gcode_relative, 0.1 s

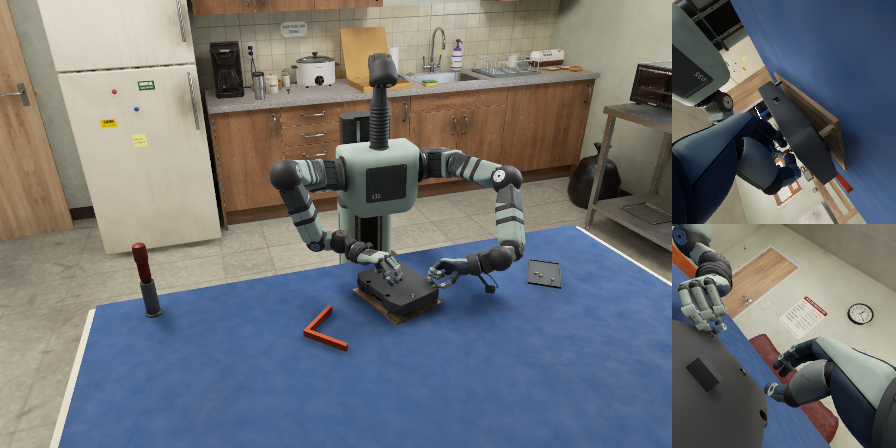R 504 -113 864, 60 35 -72, 62 36 70, 18, tips 13 24 105, 20 55 105, 5 54 106, -8 34 56. L 507 4 826, 33 -88 -35, 94 35 1, 4, tips 15 -27 90, 15 -52 91, 6 -37 61, -8 -34 55. Base. Camera 1586 -550 1615, -87 22 -44, 26 97 -3

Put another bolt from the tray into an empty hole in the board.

T1 G91 G1 X0.0 Y0.0 Z0.0 A0.0 B0.0 C0.0 S18.2
T2 G91 G1 X0.0 Y-0.4 Z5.9 A0.8 B0.4 C0.0 S4.1
T2 M100 (thumb) -0.1 1.2 0.0
T2 M100 (middle) 0.0 0.0 1.0
